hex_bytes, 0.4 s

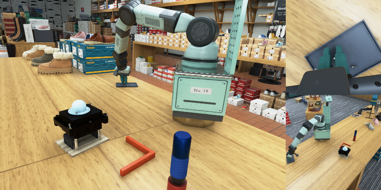R -116 367 1360, 9 91 41, 98 0 -22, 12. Camera 389, 1 32 95, 100 -4 0

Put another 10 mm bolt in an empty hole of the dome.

7F37FC819800800800E74
